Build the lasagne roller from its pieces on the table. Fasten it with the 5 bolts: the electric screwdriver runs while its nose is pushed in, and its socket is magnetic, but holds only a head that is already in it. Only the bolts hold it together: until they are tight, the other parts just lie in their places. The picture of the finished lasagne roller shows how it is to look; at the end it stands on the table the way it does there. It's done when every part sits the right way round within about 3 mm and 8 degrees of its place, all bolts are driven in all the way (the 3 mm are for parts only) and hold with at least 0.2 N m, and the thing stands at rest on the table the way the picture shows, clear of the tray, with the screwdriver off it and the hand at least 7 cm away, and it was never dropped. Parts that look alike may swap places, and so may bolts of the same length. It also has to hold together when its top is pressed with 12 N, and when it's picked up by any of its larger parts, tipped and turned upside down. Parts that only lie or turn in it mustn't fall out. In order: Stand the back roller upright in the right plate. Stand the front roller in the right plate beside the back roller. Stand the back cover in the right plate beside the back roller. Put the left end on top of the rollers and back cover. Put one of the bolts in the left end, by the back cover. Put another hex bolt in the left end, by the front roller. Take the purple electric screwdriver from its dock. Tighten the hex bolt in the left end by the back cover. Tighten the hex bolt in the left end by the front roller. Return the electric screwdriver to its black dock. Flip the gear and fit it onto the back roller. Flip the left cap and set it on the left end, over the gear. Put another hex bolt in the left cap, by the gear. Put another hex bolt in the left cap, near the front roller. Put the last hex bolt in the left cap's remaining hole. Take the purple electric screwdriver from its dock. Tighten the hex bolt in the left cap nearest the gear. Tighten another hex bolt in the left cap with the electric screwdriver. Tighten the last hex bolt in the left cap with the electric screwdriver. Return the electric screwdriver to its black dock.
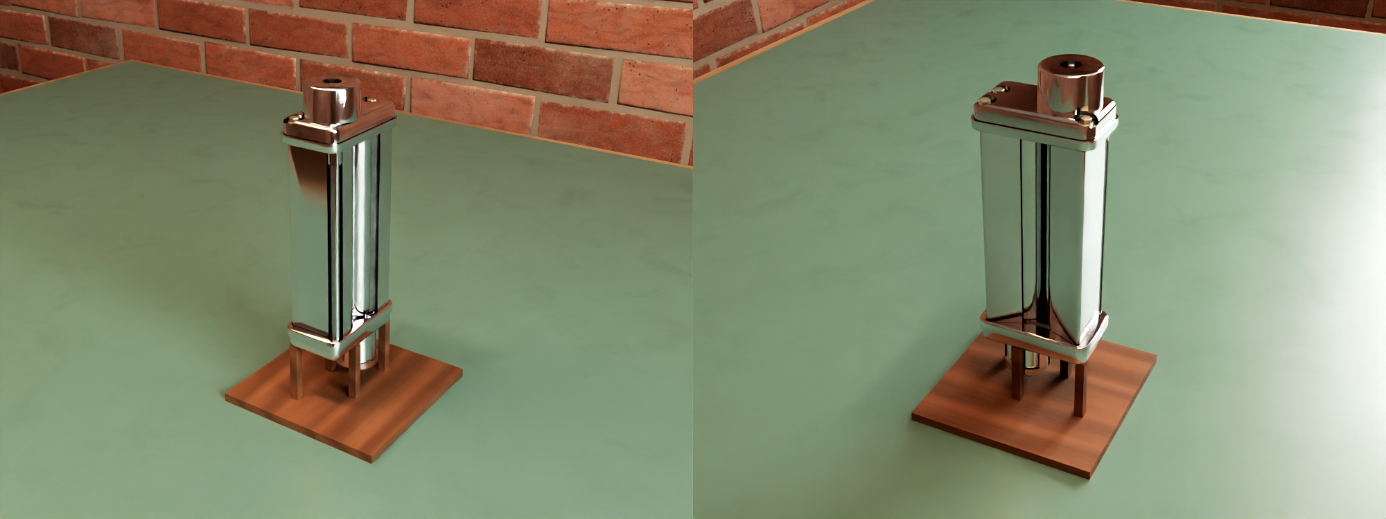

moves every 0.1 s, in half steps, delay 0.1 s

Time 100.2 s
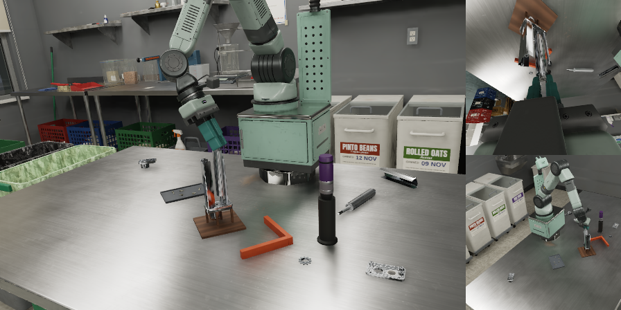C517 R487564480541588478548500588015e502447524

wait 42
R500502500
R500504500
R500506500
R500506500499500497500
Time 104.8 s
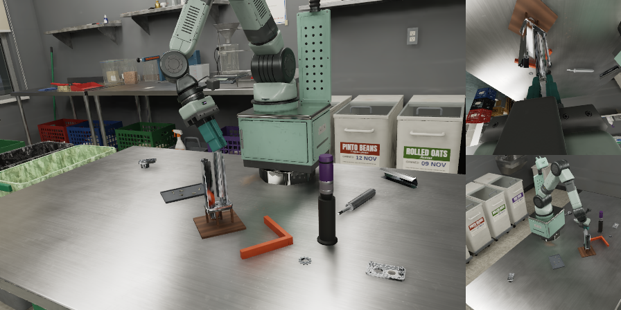C517 R487565480541588478548500588015e501448523

R500506500499504497500
R500502500500508500500
R498500499500512500500
R498498499500512500500
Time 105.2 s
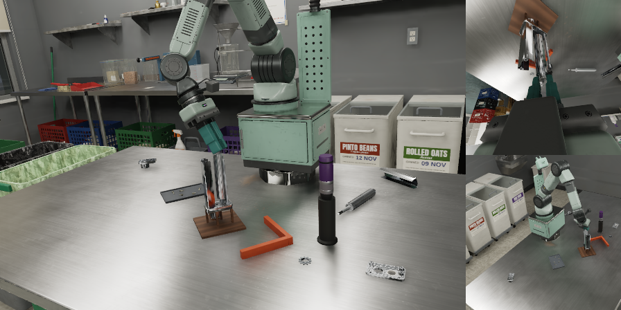C517 R487566480541588476552500586015e501448523

R498498499500512500500
R499500497500512500500
R500500500500512500500
R500500500500512500500
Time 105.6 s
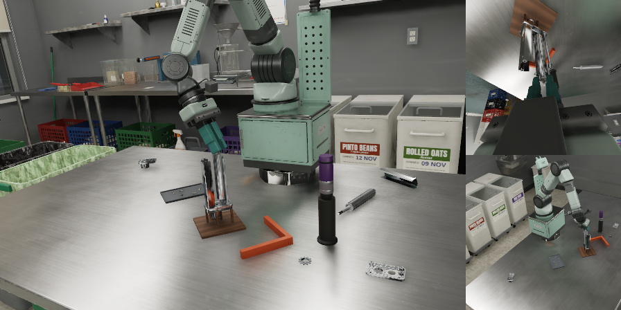C517 R486566479539588473559499581015e501448524

R500500500500512500500
R498500499500510500500
R498500499500512500500
R498500499500514500500
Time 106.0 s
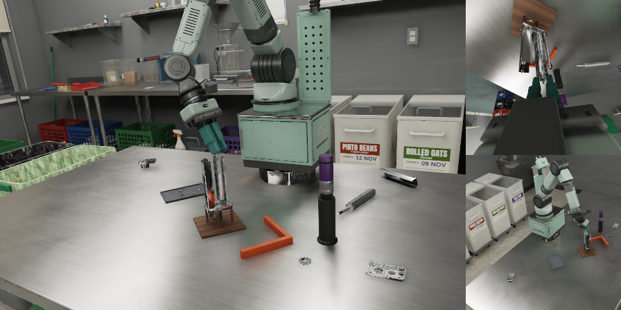C517 R486567479536588469565500576015e501447525

R500500500500514500500
R500502500500514500500
R500504500500514500500
R500504500500514500500
